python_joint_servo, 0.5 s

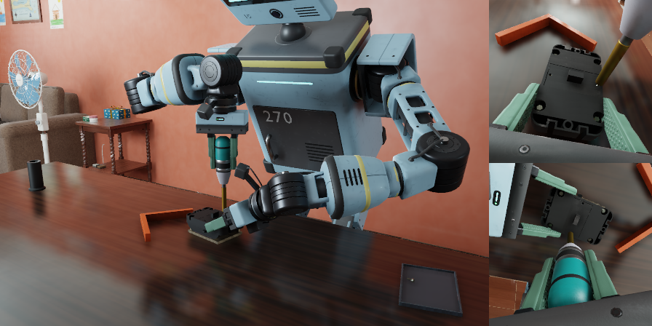R joints 112 11 -75 98 -95 104 60, 451 4 162, -2 -1 -100, 44 -90 0, 35. L joints 88 38 -79 93 -59 47 -71, 485 30 37, -13 -86 -50, -99 15 0, 74. Torso joints 367. Base. Camera 1237 604 414, -80 -55 -25, -57 82 -1
right.servo_j([1.957, 0.200, -1.317, 1.715, -1.651, 1.822, 1.040])
right.gripper.move(0.035)
left.servo_j([1.543, 0.672, -1.382, 1.622, -1.026, 0.825, -1.247])
left.gripper.move(0.074)
torso.move(0.367)
base.move(0.000, 0.000, 0.000)

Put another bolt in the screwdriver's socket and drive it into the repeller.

right.servo_j([1.949, 0.203, -1.322, 1.717, -1.658, 1.813, 1.038])
right.gripper.move(0.000)
left.servo_j([1.544, 0.671, -1.382, 1.622, -1.025, 0.825, -1.247])
left.gripper.move(0.064)
